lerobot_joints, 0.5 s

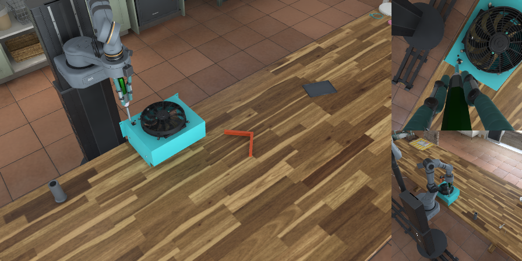R joints -27 42 -8 136 -16 61 -15, 392 20 284, -1 0 -100, 27 96 0, 28. Torso joints 789. Base. Camera 1435 -365 1205, -57 39 -72, 60 80 -4
{"j1.pos": -27.2, "j2.pos": 42.0, "j3.pos": -7.9, "j4.pos": 136.0, "j5.pos": -16.4, "j6.pos": 61.1, "j7.pos": -15.2, "grip.pos": 22, "t1.pos": 789.1, "forward.pos": 0.0, "left.pos": 0.0, "turn_left.pos": 0.0}

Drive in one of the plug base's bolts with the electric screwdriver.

{"j1.pos": -32.1, "j2.pos": 46.1, "j3.pos": -5.3, "j4.pos": 135.0, "j5.pos": -15.6, "j6.pos": 58.7, "j7.pos": 8.8, "grip.pos": 1, "t1.pos": 789.2, "forward.pos": 0.0, "left.pos": 0.0, "turn_left.pos": 0.0}
